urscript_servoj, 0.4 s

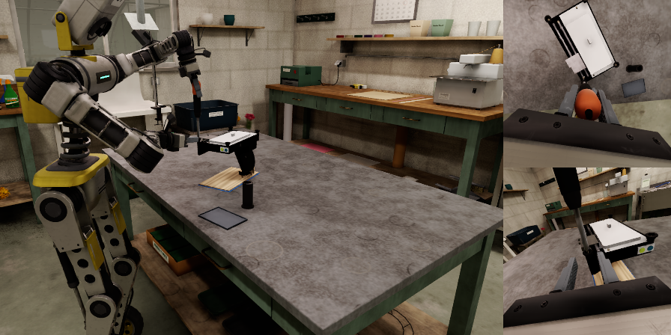R joints 51 2 -102 101 149 49 86, 337 236 973, 56 81 -18, 82 -57 0, 38. L joints 118 69 -95 128 96 -97 77, 368 274 1146, 24 8 -97, 32 -95 0, 34. Torso joints 480. Base. Camera 567 -1196 1336, 1 95 -32, 100 -1 0
servoj([0.8827, 0.0368, -1.7805, 1.7619, 2.5982, 0.8567, 1.4986]) # right
rq_move(167) # right
servoj([2.0510, 1.2017, -1.6545, 2.2321, 1.6776, -1.6963, 1.3479]) # left
rq_move(176) # left
set_torso([0.480])
set_base([0.000, 0.000, 0.0000])

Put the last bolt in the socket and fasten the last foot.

servoj([0.8818, 0.0370, -1.7807, 1.7619, 2.5969, 0.8567, 1.4992]) # right
servoj([2.0480, 1.2028, -1.6551, 2.2337, 1.6749, -1.6943, 1.3479]) # left
rq_move(199) # left
set_base([0.000, 0.000, -0.0002])
